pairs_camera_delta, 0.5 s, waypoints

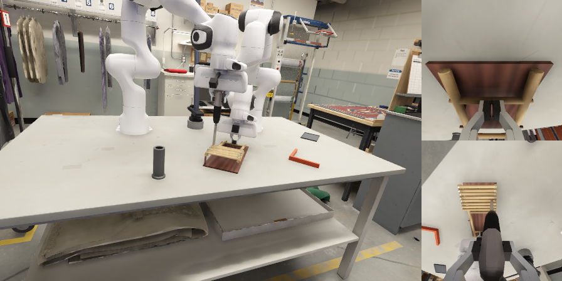R 30 -160 870, -9 93 35, -95 -19 24, 27. L 118 4 1125, -17 98 11, 95 19 -24, 2. Camera 406, 10 -94 -33

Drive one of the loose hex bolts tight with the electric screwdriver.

R: position x=+0 y=-1 z=+0 rotation rx=+0.0 ry=+0.0 rz=-0.1 grip=-27 | L: position x=+0 y=+0 z=+0 grip=+4
